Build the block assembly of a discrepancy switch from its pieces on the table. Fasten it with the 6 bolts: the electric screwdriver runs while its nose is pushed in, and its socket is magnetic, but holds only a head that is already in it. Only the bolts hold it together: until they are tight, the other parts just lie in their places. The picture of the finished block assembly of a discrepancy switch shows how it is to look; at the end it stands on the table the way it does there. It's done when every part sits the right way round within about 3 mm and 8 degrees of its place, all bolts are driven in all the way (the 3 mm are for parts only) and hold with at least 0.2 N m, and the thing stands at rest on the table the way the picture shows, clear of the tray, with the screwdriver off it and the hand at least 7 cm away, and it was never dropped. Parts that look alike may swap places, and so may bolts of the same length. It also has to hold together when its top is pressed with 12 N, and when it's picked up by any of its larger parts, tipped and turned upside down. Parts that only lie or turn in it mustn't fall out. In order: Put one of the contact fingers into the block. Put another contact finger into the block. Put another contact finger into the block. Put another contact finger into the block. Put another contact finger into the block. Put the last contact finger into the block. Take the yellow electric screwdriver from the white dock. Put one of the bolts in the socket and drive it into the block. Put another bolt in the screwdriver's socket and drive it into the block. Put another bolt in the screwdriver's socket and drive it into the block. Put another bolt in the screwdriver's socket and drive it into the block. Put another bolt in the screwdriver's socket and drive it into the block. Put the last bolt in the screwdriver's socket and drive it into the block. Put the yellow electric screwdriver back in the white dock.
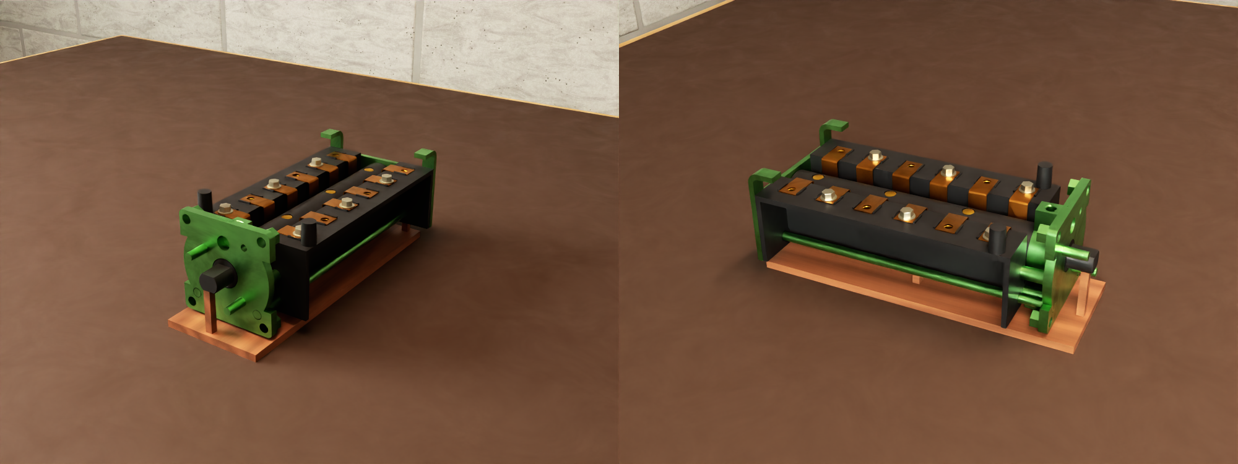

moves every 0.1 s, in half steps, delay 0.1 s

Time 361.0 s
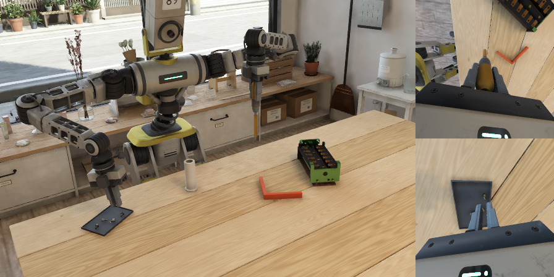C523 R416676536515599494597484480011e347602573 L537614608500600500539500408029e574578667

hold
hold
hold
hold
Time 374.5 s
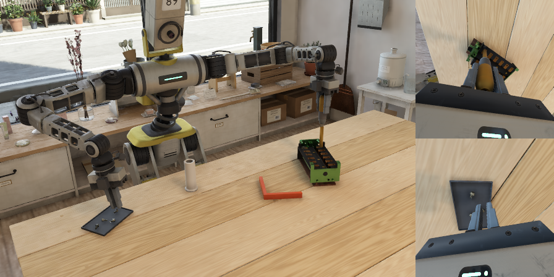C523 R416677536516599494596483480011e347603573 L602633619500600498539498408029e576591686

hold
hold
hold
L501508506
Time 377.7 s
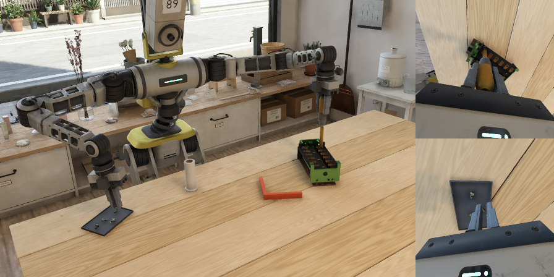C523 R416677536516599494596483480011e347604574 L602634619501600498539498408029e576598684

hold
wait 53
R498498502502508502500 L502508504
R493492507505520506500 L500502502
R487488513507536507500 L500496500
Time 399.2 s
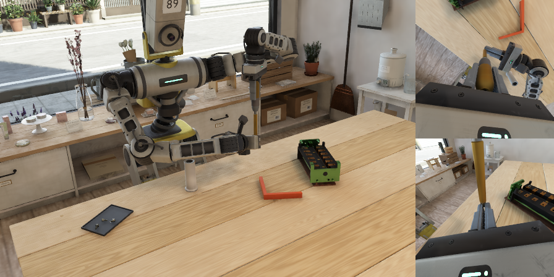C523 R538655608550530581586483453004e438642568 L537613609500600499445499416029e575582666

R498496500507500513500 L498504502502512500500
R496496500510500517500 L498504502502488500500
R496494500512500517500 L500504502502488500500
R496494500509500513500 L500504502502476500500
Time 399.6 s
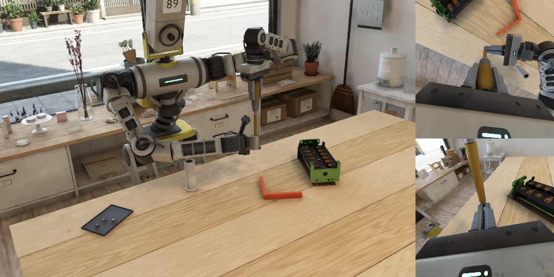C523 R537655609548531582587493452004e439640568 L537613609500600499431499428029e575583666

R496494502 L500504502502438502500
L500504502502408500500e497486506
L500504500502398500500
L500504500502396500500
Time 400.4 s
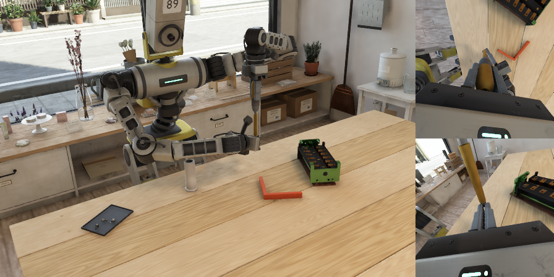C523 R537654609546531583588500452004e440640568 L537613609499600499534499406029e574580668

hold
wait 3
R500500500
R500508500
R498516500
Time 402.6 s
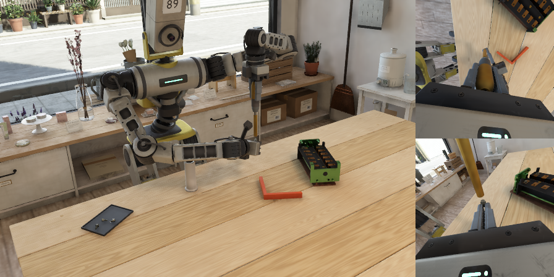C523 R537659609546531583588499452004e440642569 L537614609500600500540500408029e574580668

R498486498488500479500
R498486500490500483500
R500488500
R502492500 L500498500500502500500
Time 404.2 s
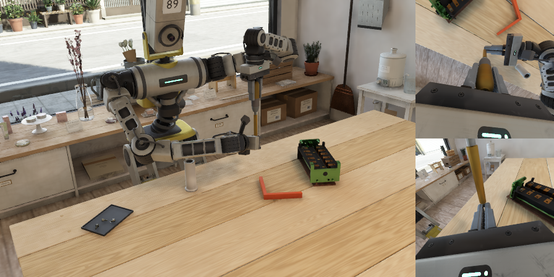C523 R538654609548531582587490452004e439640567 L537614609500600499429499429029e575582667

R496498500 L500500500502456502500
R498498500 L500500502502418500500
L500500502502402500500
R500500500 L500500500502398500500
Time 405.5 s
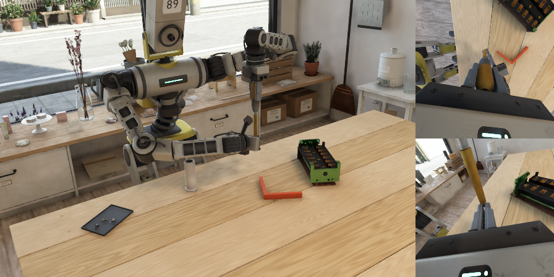C523 R537654609545531584588500452004e440639567 L537614609499600499539500408029e574579668

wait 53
R500500500500500500515
R500500500500500500508
hold
hold
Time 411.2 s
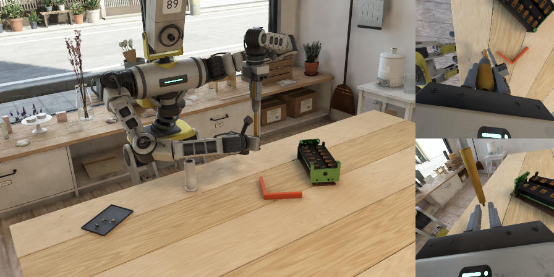C523 R537654609545531584588500452017e440639567 L537614609499600500539500408029e574579668

R498500500
R493502489
R485502473
R476498460496500500500
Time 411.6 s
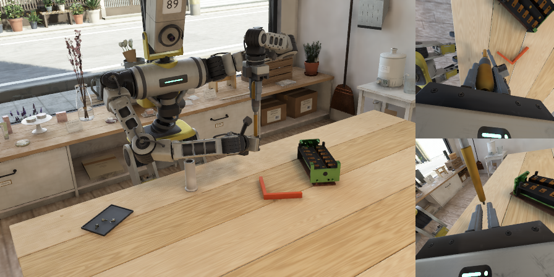C523 R536655607545531584588500452012e439639567 L537614609500600500539500408029e574579668

R467490455488500501500
R451484451478500502500 L512502499
R432482445472500505500 L532504499
R417484442472498505500 L556506494
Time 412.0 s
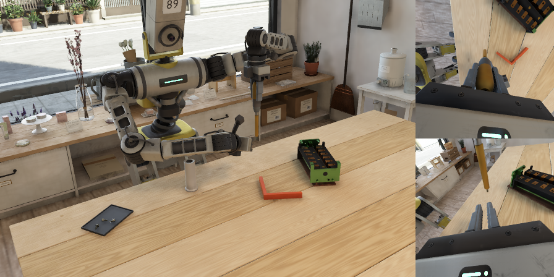C523 R527652597545541579588496452012e432636561 L539614609499600500539500408029e574579668

R411486443472498505500 L579504488
R409490443472498505500 L591500486
R407494444472496505503 L593494488
R408498446471496507500 L593494490
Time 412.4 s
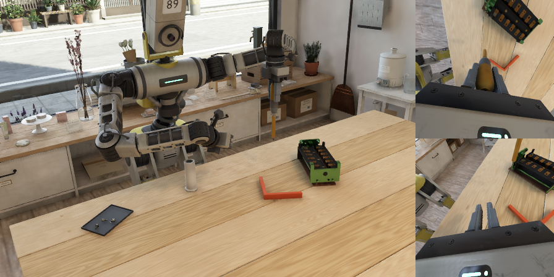C523 R508650585543559569588489454012e415628552 L556615607499600500539501408029e575583672

R410498449471496507496 L593496490
R410498451473496507500 L591504488
R410498451473496507500 L587516487
R410498449473494509500 L569534489e502506498
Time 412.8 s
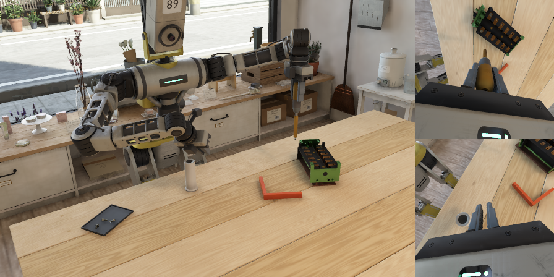C523 R488649574538574555590484459010e398621549 L576615604499600500540501408029e575585672

R410500449473494509500 L544552493
R408504448473494509500 L524552497
R406508446473494509500 L510540499
R405510444473494509500 L504520498
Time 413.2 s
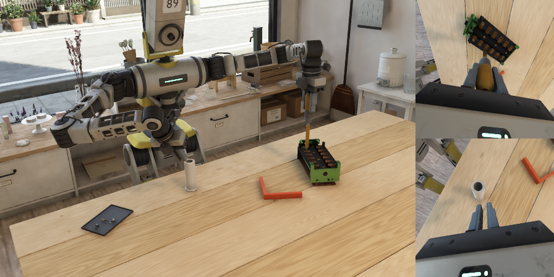C523 R470649564532585542592482465010e382615551 L585625603499600500539500408029e576587672

R405508444473494509500 L500506498
R406510446473494511500
R406512448473494511500 L498498500
R408514448473494511500
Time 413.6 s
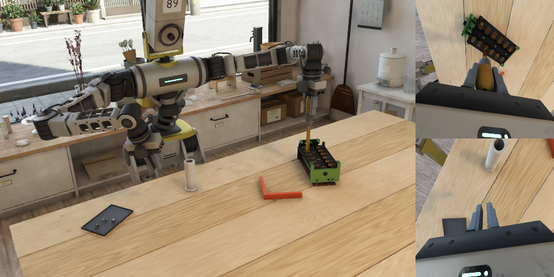C523 R450651552525594524595482473010e367610557 L585628603500600500539500408029e576588673

R412514449473494513500
R412516449473494513500
R410518449473494513500
R410524451473494513500
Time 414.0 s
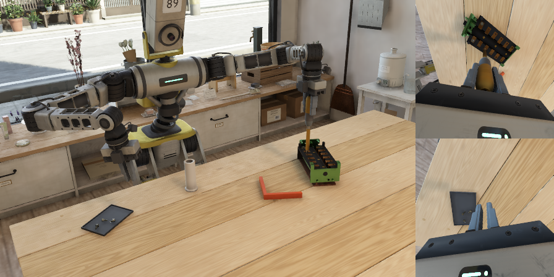C523 R427655539515599503597486482010e355606565 L585628603499600500539500408029e576588673

R414532453471494515500
R421542454471494515500
R427550454471492515500
R441558460475494515500
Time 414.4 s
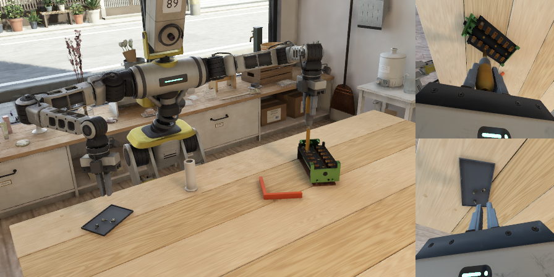C523 R409663529504598483599494489010e346603575 L585628603500600500539500408029e576588673

R461562470481496512500
R478556480487498507500
R493542487
R499524494
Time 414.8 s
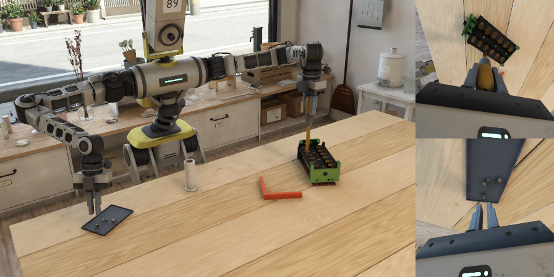C523 R401675523497596471600500492010e344603577 L585628603500600500539500408029e576588673

hold
R500500500
hold
hold
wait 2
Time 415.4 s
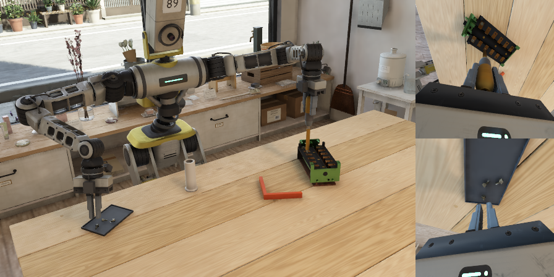C523 R402677522498596471600500492010e345604576 L585628603500600500539500408029e576588673

hold
L500500500
L500506500
L500510500
L500510500
L500508500
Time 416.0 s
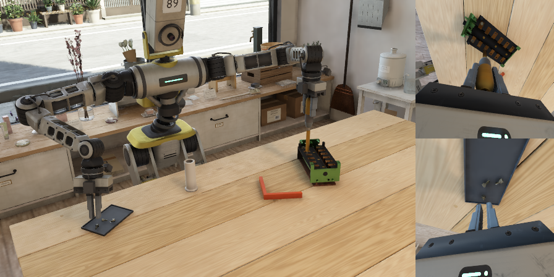C523 R402677522498596471600500492010e345604576 L585629603500600500539500408029e576589673

L502506500
L502504502
hold
hold
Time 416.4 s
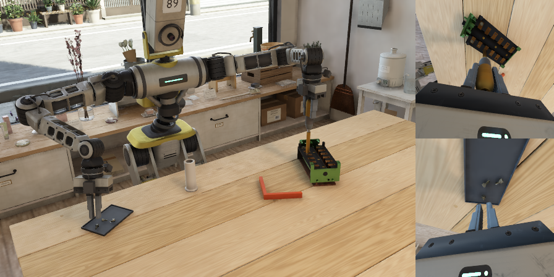C523 R402677522498596471600500492010e345604576 L586631603500600500539500408029e576589673

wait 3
L500502498
L500508498
L500512500
L500514502
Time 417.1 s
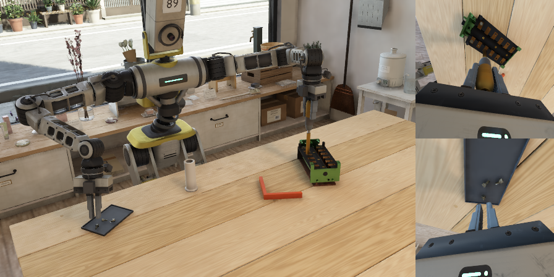C523 R402677522498596471600500492010e345604576 L586632603500600500539500408029e576590673

L500516502
L500512504
hold
L502510504
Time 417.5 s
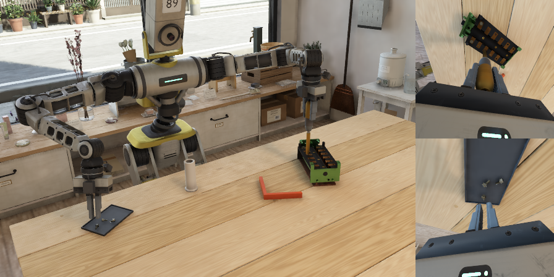C523 R401677522498596471600500492010e345604576 L585633603500600499539499408029e576590674

L502508504
L502508504502498500500
hold
L500510504
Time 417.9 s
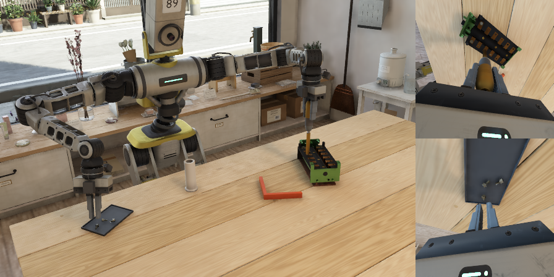C523 R402677522498596471600500492010e345604576 L585633603500600499540499408029e576590674

hold
L500508502
hold
L502510502
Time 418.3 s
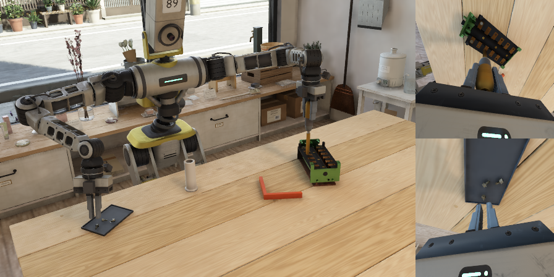C523 R402677522498596471600500492010e345604576 L585633603500600499540499408029e576590674

hold
hold
hold
hold
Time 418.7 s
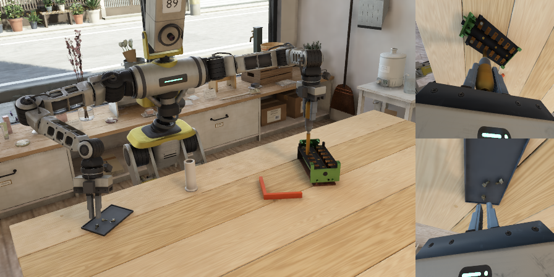C523 R402677522498596471600500492010e345604576 L585633603500600499540499408029e577590674

hold
hold
Le503548492
hold
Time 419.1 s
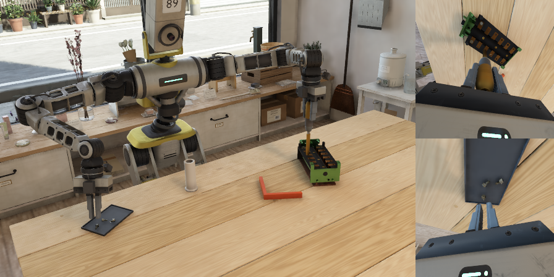C523 R402677522498596471600500492010e345604576 L585633603500600499540499408029e577590674

hold
L502506504
hold
L500510502
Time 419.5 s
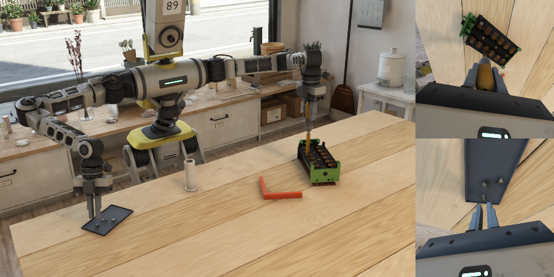C523 R401677522498596471600500492010e345605576 L585633603500600499540499408029e577596673

L500510502
hold
L502510504
hold
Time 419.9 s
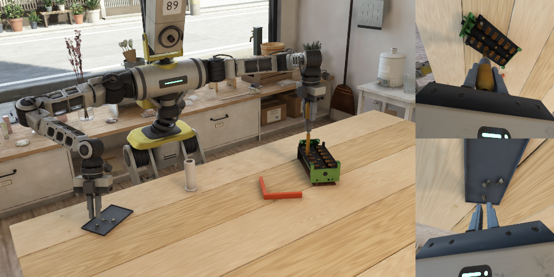C523 R402677522498596471600500492010e345605576 L585633603500600499540499408029e577596673

hold
L502510502
hold
hold
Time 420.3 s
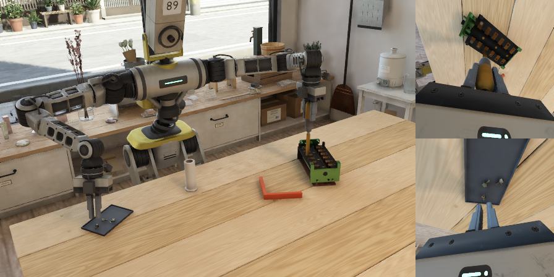C523 R401677522498596471600500492010e345605576 L585633603500600499540499408029e577596673

hold
hold
hold
hold
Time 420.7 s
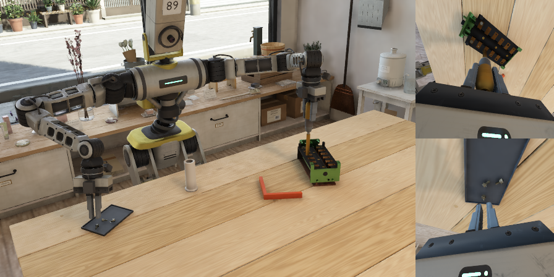C523 R402677522498596471600500492010e345605576 L585633603500600499540499408029e577596673

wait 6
L500510504
hold
hold
hold
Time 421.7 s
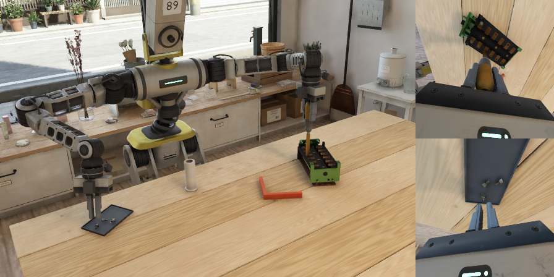C523 R402677522498596471600500492010e345605576 L585634603500600499540499408029e577596673

L502510502
hold
hold
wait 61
R499508494504506500500 L502504502
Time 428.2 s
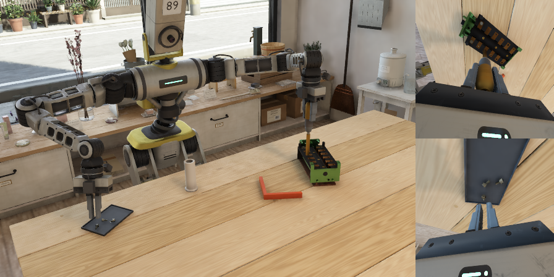C523 R402677522498596471600500492010e345605576 L585634603500600499540499408029e577596673

R497518488510516499500 L500496500
R497524488512522499500 L502492498
R499526490510520499500 L502488498
R499522492506512499500 L502476500
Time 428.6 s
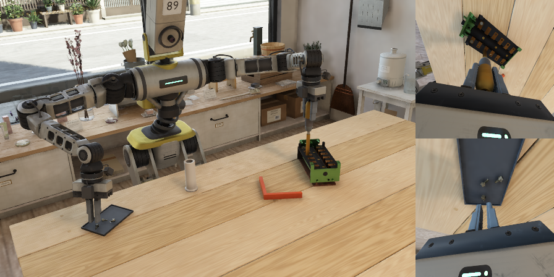C523 R401680521496597476599500484010e347607574 L585633603500600500540500408029e577596672

R500520496 L500466502
R500516496 L500476502
R500514498
R498508498
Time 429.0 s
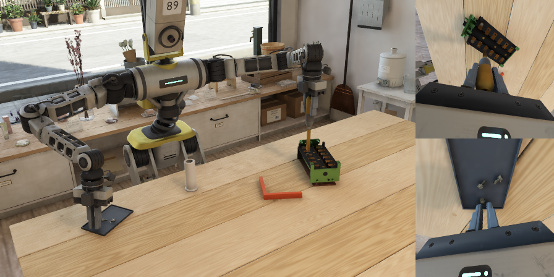C523 R401685519495598480597500477010e349610572 L586628603500600500540500408029e577595671

R498504500
hold
R500500500500502500490
hold
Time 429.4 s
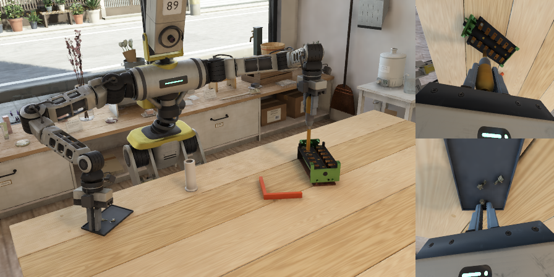C523 R401686519495598480597500477010e349610572 L586628603500600500540500408029e577595671

hold
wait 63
L500496500
R498484500 L500480500
R496464500 L496460498
